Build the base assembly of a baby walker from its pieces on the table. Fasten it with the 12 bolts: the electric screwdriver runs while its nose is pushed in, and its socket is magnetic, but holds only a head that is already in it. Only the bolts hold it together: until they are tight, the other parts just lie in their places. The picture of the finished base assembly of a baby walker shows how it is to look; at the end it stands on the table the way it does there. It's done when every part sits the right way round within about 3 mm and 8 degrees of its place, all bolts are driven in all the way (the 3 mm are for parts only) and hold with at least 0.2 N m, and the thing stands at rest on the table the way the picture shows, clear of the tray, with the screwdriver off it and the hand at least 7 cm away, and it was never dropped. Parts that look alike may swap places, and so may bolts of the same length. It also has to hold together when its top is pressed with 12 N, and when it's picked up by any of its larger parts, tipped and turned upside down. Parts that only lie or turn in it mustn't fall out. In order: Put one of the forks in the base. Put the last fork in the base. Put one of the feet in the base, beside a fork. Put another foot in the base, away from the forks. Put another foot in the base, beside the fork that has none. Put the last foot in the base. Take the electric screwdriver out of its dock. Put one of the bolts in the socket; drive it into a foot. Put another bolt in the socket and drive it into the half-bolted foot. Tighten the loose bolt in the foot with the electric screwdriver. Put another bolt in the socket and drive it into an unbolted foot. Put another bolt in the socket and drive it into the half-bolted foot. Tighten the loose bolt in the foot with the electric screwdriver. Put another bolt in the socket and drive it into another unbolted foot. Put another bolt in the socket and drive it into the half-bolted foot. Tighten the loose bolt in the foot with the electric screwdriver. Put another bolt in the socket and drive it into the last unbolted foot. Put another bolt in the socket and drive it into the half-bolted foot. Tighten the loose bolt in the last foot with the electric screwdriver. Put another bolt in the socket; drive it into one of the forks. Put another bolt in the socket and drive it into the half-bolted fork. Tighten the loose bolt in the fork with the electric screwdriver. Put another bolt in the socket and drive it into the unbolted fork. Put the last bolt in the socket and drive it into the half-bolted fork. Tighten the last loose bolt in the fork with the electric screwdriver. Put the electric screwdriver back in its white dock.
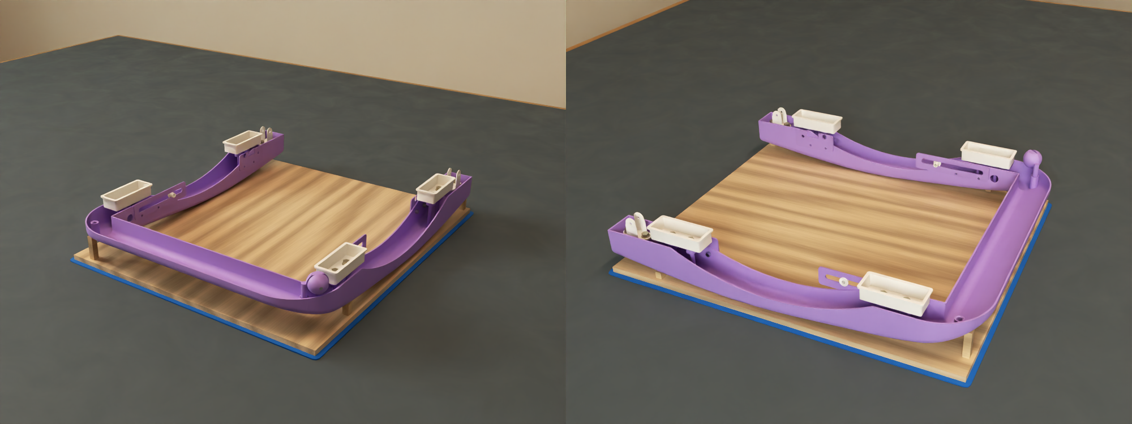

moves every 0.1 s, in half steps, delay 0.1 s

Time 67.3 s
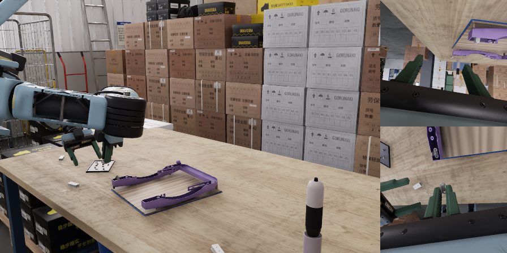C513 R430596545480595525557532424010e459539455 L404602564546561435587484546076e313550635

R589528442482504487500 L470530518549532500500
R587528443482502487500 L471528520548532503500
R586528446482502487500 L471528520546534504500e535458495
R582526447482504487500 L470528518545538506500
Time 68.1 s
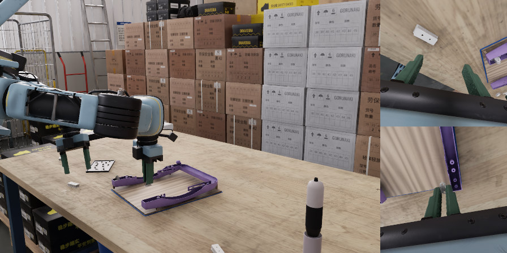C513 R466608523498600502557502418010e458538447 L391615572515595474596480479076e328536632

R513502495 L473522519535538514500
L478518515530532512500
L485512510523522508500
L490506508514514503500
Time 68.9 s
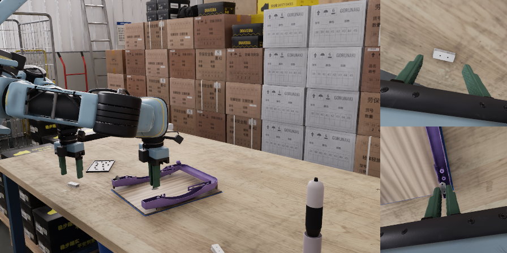C513 R469609522500600500556500417010e458537447 L385619577500600499586499448076e337532627

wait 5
R491506493
R474514478
R468526474
R478538483
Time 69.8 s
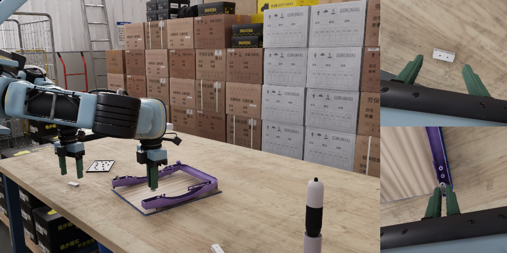C513 R465611519500600500556500417010e457538443 L385619577500600499586499448076e337532627

R492538495 L500502500
R498526501
R500514500
R499508498
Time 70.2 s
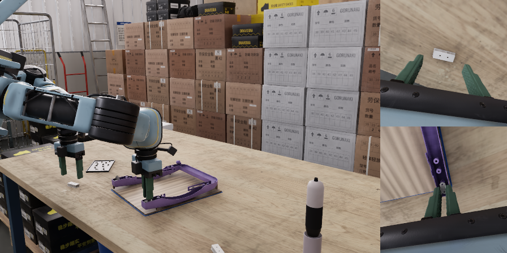C513 R463618518500600500556500417010e456540444 L385620577500600499586499448076e337532627

hold
hold
hold
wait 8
R500504500498500501509
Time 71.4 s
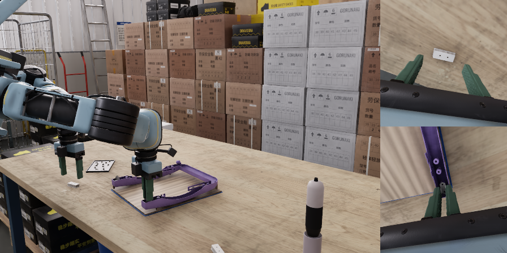C513 R463618517500600501556501417010e456540444 L385620577500600499586499448076e337532627

hold
R500500500500500500500
R502486499
R502468499
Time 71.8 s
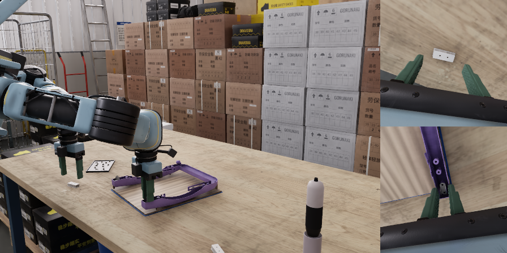C513 R463618517500600500556500417019e456540444 L385620577500600499586499448076e337532627

R502464499
R500468500
R500480500 L500500500
hold
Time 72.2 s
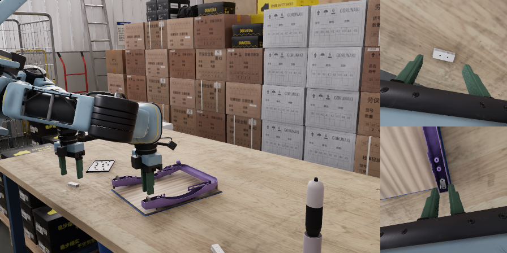C513 R464611517500600500557500418019e456538442 L385620577500600499586499448076e337532627

hold
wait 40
L500502500500500500496
L500514500500502500500e507502497
Re503494501 L503528501501504502496
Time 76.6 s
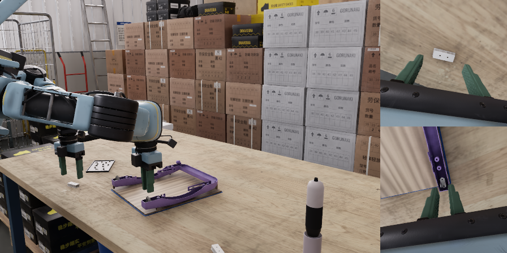C513 R464611517500600500556500417019e456538442 L385620577500600499586499448072e337532627

L503532501500504500496
L503528501
L498528501500500500496
L500522500
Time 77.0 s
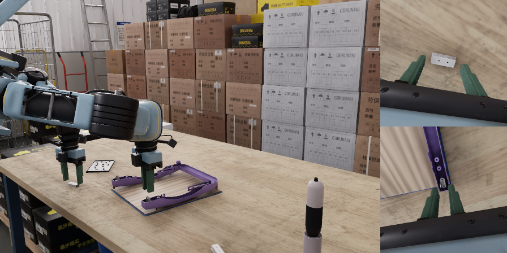C513 R464611517500600500556500417019e457537443 L385627577500600499585500447064e338536626

L502514499
hold
hold
L498500501500500500496
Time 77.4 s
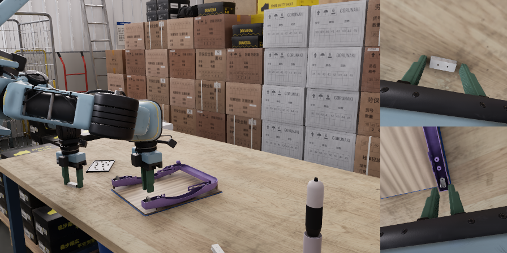C513 R464611517500600500556500417019e457537443 L386629577500600500585500447064e339537626

hold
L500500500500500500496
hold
L500500500500500500496
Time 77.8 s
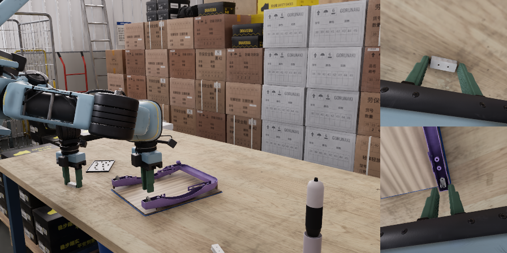C513 R464611517500600500556500417019e457537443 L385629577500600500585500447056e338537626

hold
L500500500500500500496
hold
L500500500500500500496
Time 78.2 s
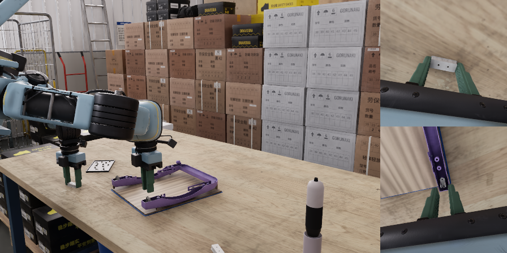C513 R464611517500600500556500417019e457537443 L385629577500600500585500447048e338537626

hold
L500500500500500500496
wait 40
R497498503503500501527 L500494500498500501500
R484490521512500510500 L504472499496498500500
